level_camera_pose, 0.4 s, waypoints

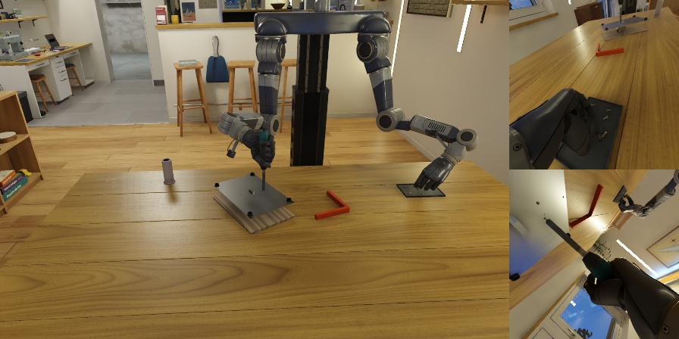R 29 469 1002, 11 12 -99, 96 24 14, 0, tips 35 63 103, 20 37 69, 5 36 69, -9 31 66, -21 29 65. L 612 658 1167, -29 92 28, 72 1 70, 2, tips 17 -34 107, 18 -60 108, 6 -43 74, -10 -40 66, -21 -39 60. Base. Camera 677, -1 44 90, 100 2 0
R507617501511512401596524514000t500500500i500500500m500500500r500500500l500500500 L653665542471592528572501570002t500500500i500500500m500500500r500500500l500500500 B500500500

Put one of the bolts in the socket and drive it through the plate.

R507618501511512401596524514000t499502499i501508490m500507487r498511482l498511482 Li499500500
